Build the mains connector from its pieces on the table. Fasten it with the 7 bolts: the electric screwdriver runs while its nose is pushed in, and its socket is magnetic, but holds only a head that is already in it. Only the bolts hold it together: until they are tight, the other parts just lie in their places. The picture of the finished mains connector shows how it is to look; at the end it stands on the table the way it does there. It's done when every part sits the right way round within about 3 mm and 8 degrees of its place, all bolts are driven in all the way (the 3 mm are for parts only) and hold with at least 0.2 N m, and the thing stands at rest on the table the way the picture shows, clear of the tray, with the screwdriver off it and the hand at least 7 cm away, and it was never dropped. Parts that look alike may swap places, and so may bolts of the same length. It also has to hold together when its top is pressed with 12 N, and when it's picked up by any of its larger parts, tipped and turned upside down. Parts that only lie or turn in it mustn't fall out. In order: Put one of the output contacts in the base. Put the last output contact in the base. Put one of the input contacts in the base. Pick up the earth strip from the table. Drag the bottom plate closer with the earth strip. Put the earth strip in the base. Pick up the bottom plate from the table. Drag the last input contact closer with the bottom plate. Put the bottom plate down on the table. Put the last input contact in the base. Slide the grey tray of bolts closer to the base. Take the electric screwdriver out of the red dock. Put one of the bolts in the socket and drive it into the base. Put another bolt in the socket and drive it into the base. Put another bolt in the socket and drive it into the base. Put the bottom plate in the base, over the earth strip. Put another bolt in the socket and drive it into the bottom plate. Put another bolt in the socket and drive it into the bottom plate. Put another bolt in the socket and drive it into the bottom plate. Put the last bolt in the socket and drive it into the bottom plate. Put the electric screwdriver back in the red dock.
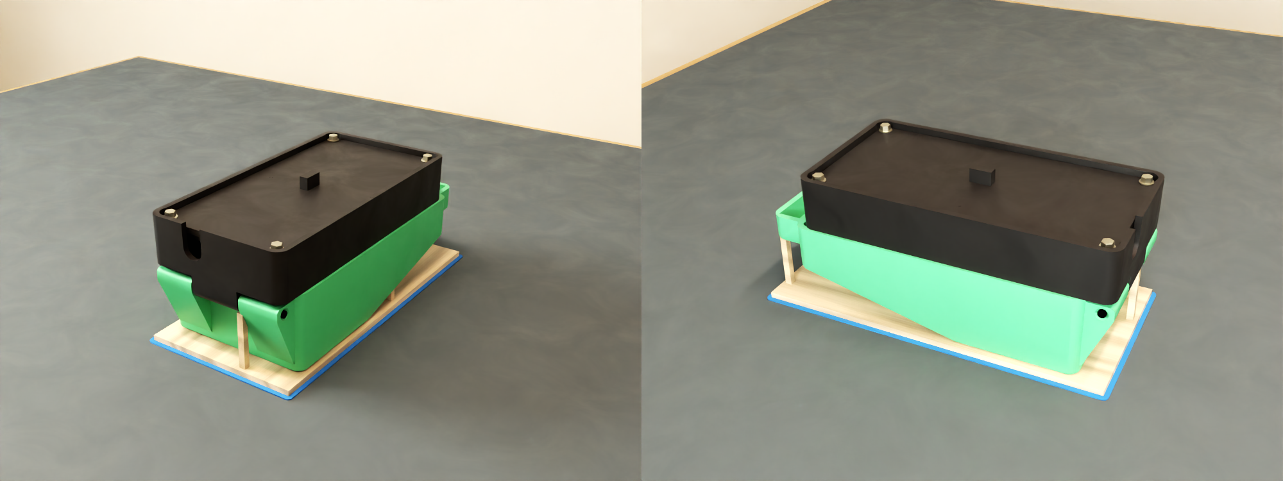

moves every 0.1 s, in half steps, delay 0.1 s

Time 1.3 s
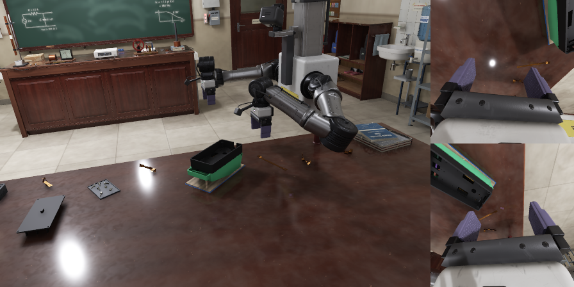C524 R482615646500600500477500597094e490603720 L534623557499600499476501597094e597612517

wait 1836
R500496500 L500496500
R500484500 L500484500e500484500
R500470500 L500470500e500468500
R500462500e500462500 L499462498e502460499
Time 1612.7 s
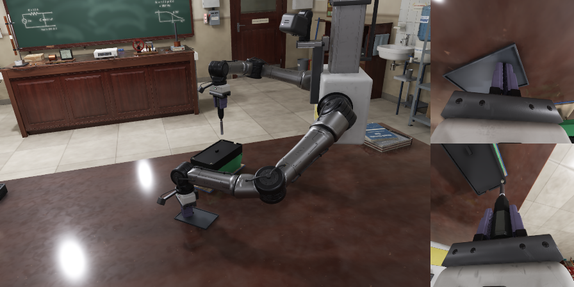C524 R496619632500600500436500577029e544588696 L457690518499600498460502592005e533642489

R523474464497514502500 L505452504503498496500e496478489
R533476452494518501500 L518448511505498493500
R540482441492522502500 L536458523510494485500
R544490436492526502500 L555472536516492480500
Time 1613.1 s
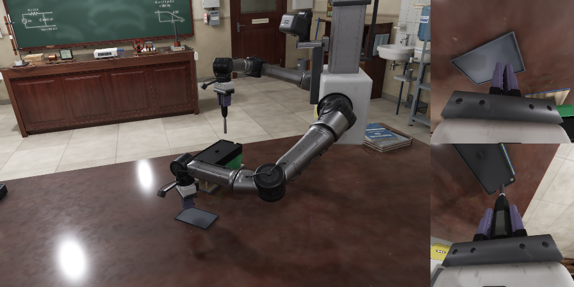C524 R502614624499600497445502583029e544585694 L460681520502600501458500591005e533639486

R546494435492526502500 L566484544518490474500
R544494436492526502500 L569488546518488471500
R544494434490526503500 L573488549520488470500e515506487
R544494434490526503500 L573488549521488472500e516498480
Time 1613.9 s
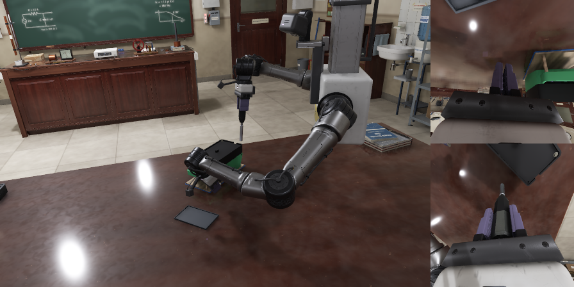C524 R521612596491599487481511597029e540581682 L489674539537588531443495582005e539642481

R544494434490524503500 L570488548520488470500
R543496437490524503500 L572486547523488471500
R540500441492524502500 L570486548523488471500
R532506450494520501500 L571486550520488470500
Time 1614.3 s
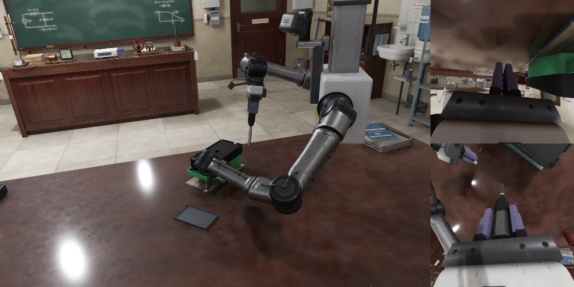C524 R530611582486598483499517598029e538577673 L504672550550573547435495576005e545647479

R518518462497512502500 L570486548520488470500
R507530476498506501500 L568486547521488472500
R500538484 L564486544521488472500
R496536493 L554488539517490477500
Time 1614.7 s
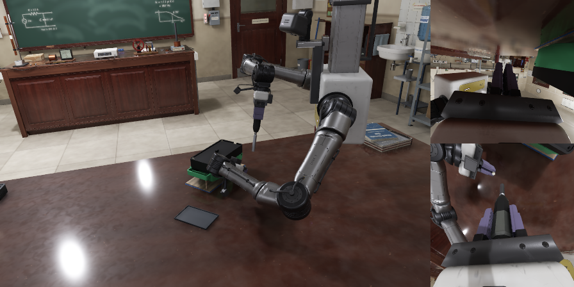C524 R534618575484597482507519598029e536578665 L521668561559551563427499569005e553653476

R495526496 L538490527514494483500
R496514497 L523494517508496489500
hold
R500500500
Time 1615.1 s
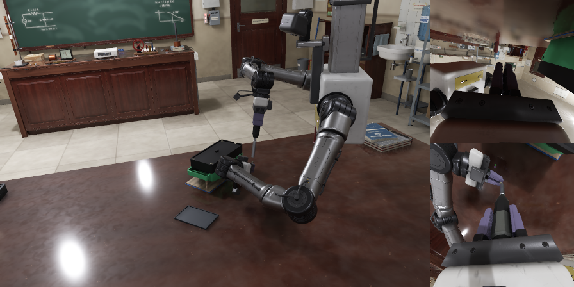C524 R533622574484597482507519598029e536580664 L526667565561542568425502566005e556655476

hold
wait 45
L500498500500500500509
L499494503
L498490505501500502500
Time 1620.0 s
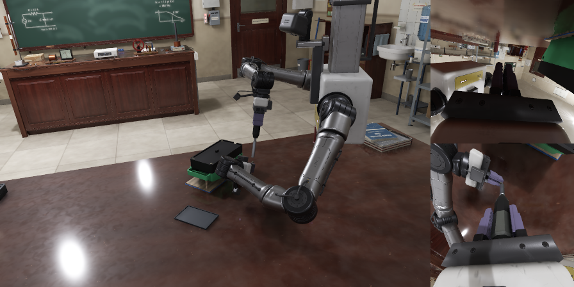C524 R533622574484597482507519598029e536580664 L526667565561542568425502566005e556655476

L499486507499500503500
L501484506
L500486504
L501490502
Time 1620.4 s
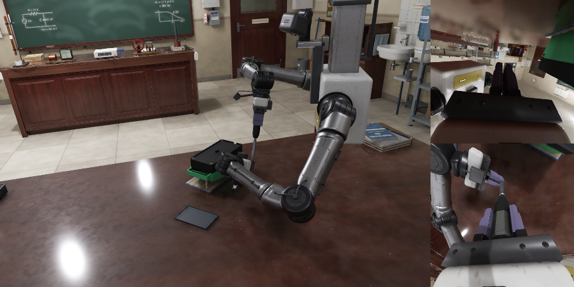C524 R533622574484597482507519598029e536580664 L526664566560543568425501566005e554654476

L501492502
L501492502
L501490502
L501488502
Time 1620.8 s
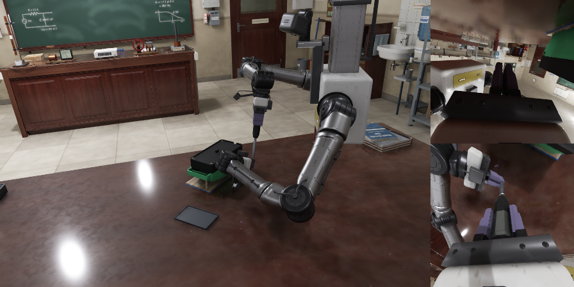C524 R533621574484597482507519598029e536580664 L527662567560543568425501566005e554654476

R498502501500502500500 L501488502
L501488502
R499504498500500500500 L500490500
L502490499
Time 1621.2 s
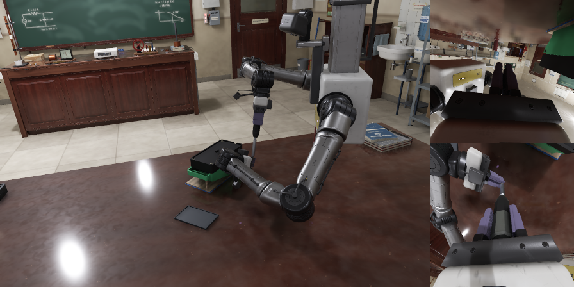C524 R533621574484597482507520598029e536580664 L527660567560543567425501566005e553653476

L503494501
hold
R498506501 L499496503
L497496504503500498500
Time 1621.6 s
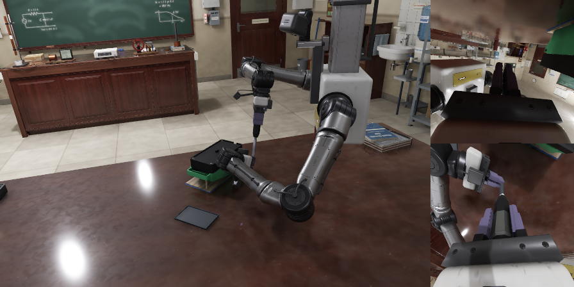C524 R533621574484597482507519598029e536580664 L527660567560543567425501566004e553653476

L499496503511500491500
L504496503520500482500
L506496503525500479500
L505496504523498480500
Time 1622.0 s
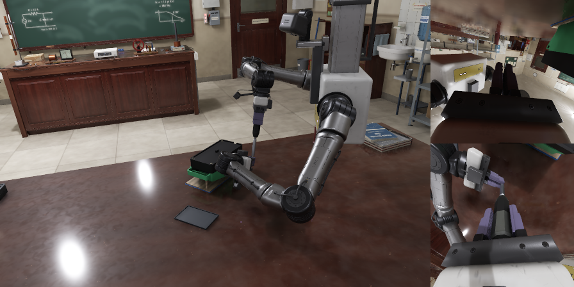C524 R533621574484597482507520598029e536580664 L527660567563532571425501566005e555655477

L504498503514500488500
R497504499
L499496503
hold
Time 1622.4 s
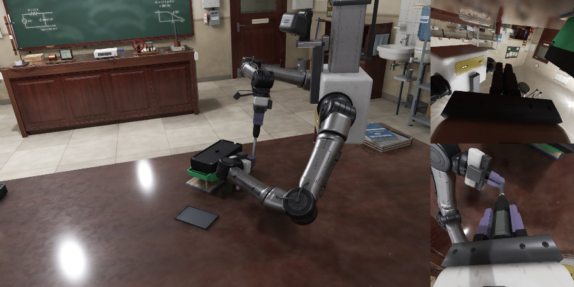C524 R533621574485597482507520598029e536580664 L528660568565522573425501566004e557658478

hold
L499498498
L499502498
L500504500
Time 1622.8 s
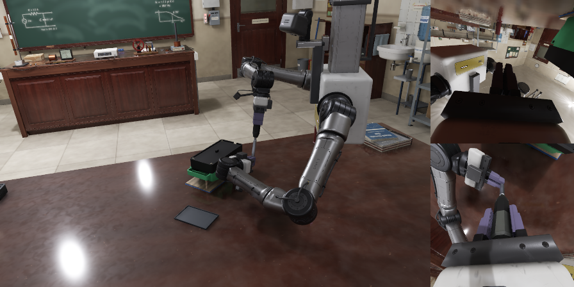C524 R533621574484597482507520598029e536580664 L527660568565522573425501566004e556658478

L501504502
hold
hold
hold
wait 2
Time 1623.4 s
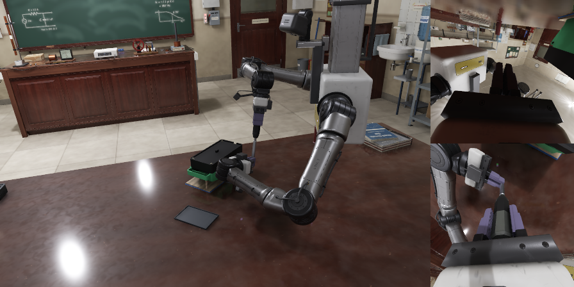C524 R533621574485597482507519598029e536580664 L528661568565522573425501566004e557659478

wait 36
L500500500500500500514
L500500500500500500512
hold
hold
hold
hold
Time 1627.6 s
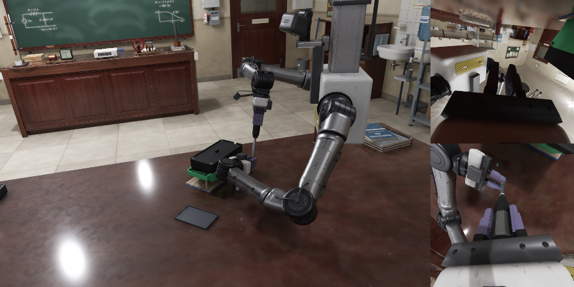C524 R533622574484597482507520598029e536580664 L528661568565522573425501566016e557659478

L499498498
R501494502e504490503 L490498490
R501486502 L480494477498500501507
R502478503 L470490462496500505500
R503472505 L466486452491500509510
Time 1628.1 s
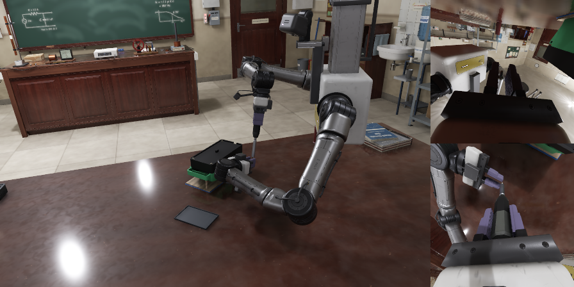C524 R533620575484597482507520598029e536578664 L525660565565523573425501566016e556657477

R500472512 L471484452483500514500
R496476521502500499500 L480482456475500521509
R489482534503500496500 L485482458472500525500
R483490544506500494500 L485482458472500527500
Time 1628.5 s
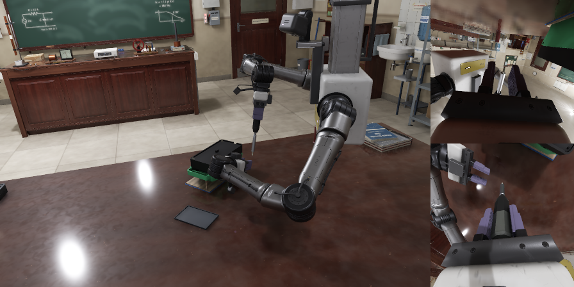C524 R533615577484597482507519598029e537576667 L520657556562537569425501566028e554650473

R478496551506502494500 L485480458472500527500
R476498555506502494500 L485480456471500526503
R474498556508500493500 L485480458471500526500
R474498556508500493500 L485480458471502526500
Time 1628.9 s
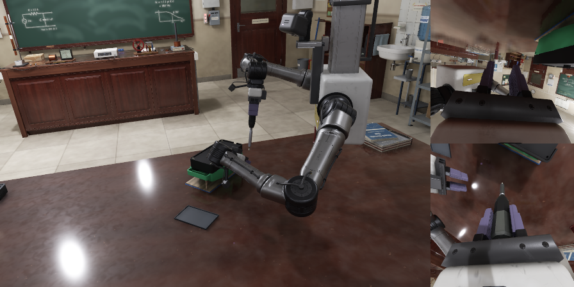C524 R529614587488598486508515599029e539577675 L516653546552562559425500566031e554640467

R477498557508500493500 L486478455471502526500
R478498556508500493500 L485478456471500526504
R477498557506502494500 L485480456471500526500
R474500556507502496500 L485480456472500525500
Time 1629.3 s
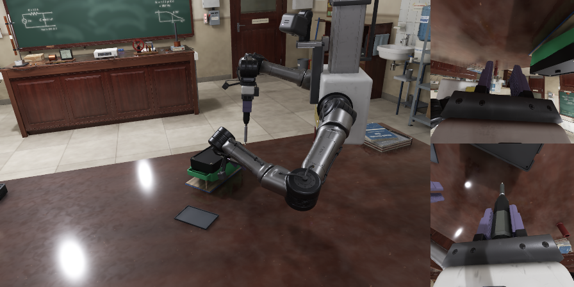C524 R524614599494599492509509599029e541579683 L513648537538582543425500566035e553632464

R476502555508500493500 L485478456472500527500
R479504553508500493500e512500530 L485476456472500527503
R481510547506500494500 L486476455471500526500e507456484
R483518539505500497500 L485476456472502525500
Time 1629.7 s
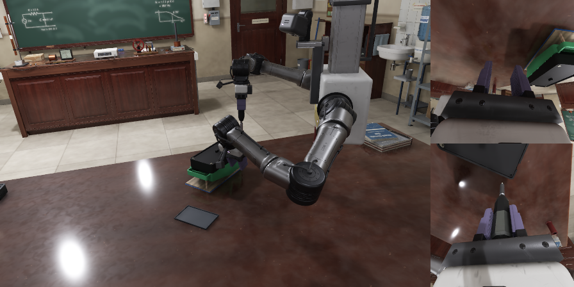C524 R518615612498600497510503599029e544580691 L510642526519596522425499566038e555622460

R489528525 L485476456472502525500
R495528512502500499500 L487478461474500524500
R498522505 L491482471480500518500
R499514503 L492488482487500510505
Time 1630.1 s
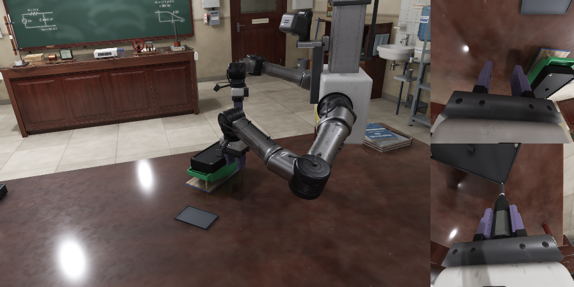C524 R516620617500600499510501600029e544583694 L507638518503600505425499566038e556618458

L495494491
hold
hold
L500500500501500502497
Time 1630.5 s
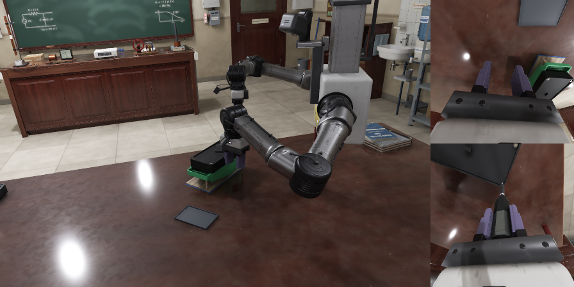C524 R516622617500600500510501600029e544584694 L506636516499600499425500566043e557617458

hold
L500500500500500500500
L500500500500500500496
L500500500500500500509
hold
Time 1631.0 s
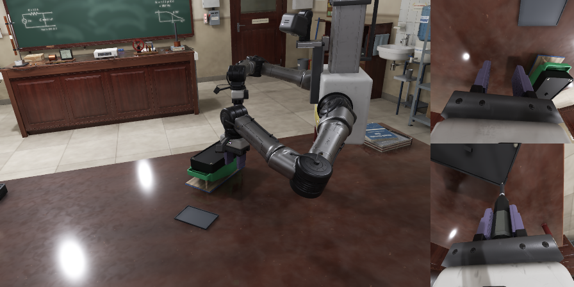C524 R516622617500600499510501600029e544584694 L506636516498600500425499566043e557617457

hold
L500500500500500500497
L498500501500500500496
L500500500500500500509
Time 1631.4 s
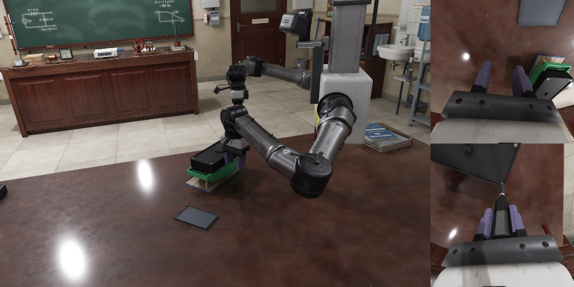C524 R516622617500600499510501600029e544584694 L506636516498600499425499566042e557617457

L500500500
hold
hold
hold
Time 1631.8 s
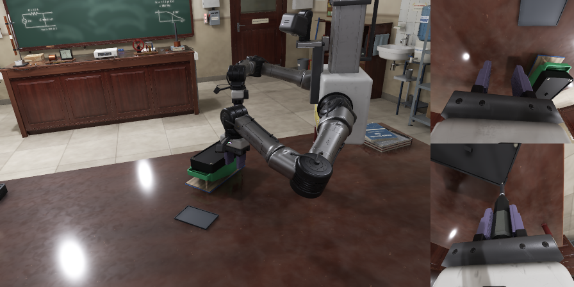C524 R516622617500600499510501600029e544584694 L506636516498600499425499566041e557617457

hold
hold
hold
hold
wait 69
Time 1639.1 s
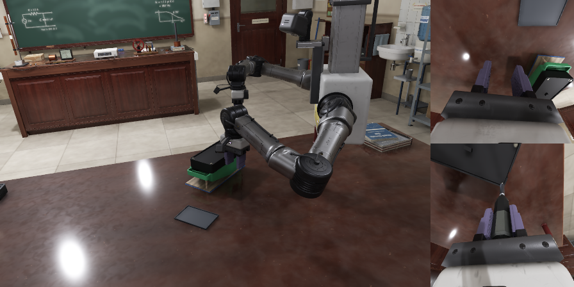C524 R516622617500600499510501600029e544584694 L506636516498600499425499566041e557617457

hold
hold
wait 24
R500502500
R499504498
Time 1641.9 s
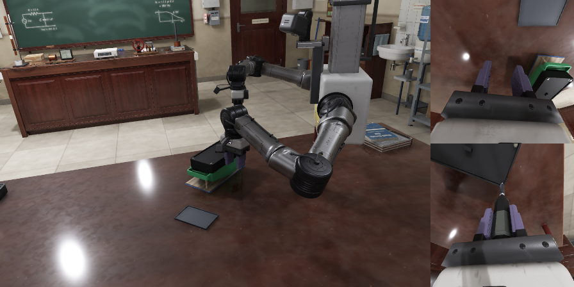C524 R516622617500600499510501600029e544584694 L506636516498600499425499566041e557617457

R499504498
R500504500
R500504500
R500504500
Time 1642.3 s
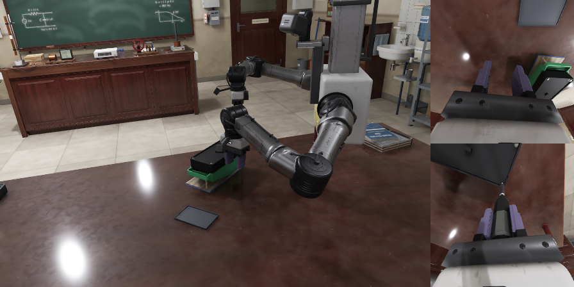C524 R516623617500600499510501600029e544585694 L506636516498600499425499566041e557617457

R500504500
R500504500
R500504500
R500504500
